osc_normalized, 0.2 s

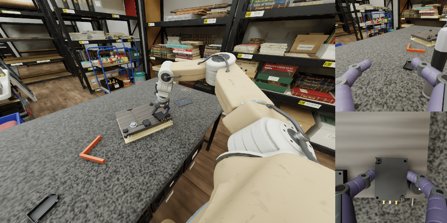R 495 -475 836, 30 -12 -95, -33 -94 1, 48, tips 0 -32 146, 0 32 146. L 390 351 960, 71 -70 -11, -70 -71 -1, 69, tips 0 43 146, 0 -42 147. Base. Head -50 35. Camera 91 -67 1261, 53 -63 -57, -77 -64 0

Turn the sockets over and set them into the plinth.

[0.000, 0.000, 0.000, 0.000, 0.000, 0.000, 0.24, 0.000, -0.148, 0.038, 0.000, 0.207, 0.072, 0.000, 0.000, 0.000, 0.000, 0.000, 0.000, -0.10, 0.000, 0.000, 0.000, 0.000, 0.000, 0.000, 0.000, 0.000, 0.000, 0.000, 0.000]
